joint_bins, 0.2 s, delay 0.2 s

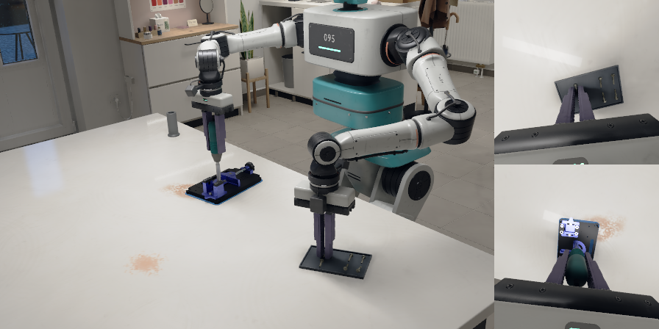R joints 84 26 -84 88 -95 94 47, 495 -103 140, 0 0 -100, 26 -97 0, 35. L joints 52 56 -59 86 -110 86 -127, 482 384 17, 0 0 -100, -48 88 0, 9. Torso joints 343. Base. Camera 1173 1240 703, -46 -80 -38, -85 52 -6

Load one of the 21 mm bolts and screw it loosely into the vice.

128 128 128 128 128 128 128 50 127 128 128 128 128 127 130 0 128 128 128 128
